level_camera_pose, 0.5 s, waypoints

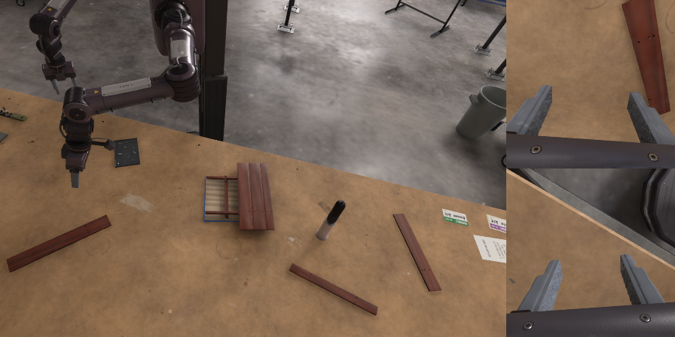R -694 928 1119, 0 100 0, 92 1 39, 60. L -468 877 635, -22 96 -16, 13 -13 -98, 78. Base. Camera 1038, 10 77 63, 99 -12 0
R327732530500600500592501539060 L383719409478596484513487402078 B500500500

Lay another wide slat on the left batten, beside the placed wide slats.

R326732530500600500592500539060 L378706372460587471558500419078
